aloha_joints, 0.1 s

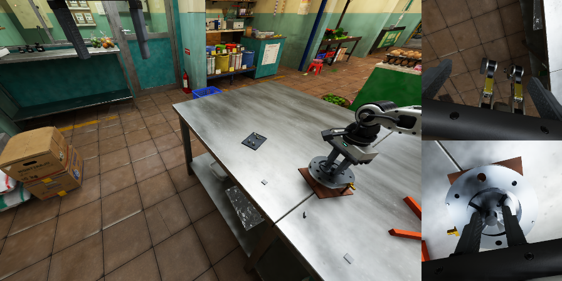R joints 99 64 -116 82 -83 73 -82, 467 -422 80, -1 1 -100, 99 14 -1, 30. L joints 125 31 -91 72 -65 115 -134, 459 188 429, 0 0 -100, -1 -100 0, 110. Torso joints 363. Base. Head 0 40. Camera 125 0 486, 77 0 -64, 0 -100 0
[2.181, 0.547, -1.585, 1.255, -1.141, 2.009, -2.343, 1.00, 1.722, 1.113, -2.017, 1.429, -1.452, 1.277, -1.425, 0.27, 0.363, 0.000, 0.000, 0.000, 0.002, 0.699]

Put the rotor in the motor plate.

[2.181, 0.548, -1.585, 1.256, -1.141, 2.009, -2.343, 1.00, 1.733, 1.118, -2.014, 1.436, -1.451, 1.290, -1.423, 0.27, 0.363, 0.000, 0.000, 0.001, 0.002, 0.699]
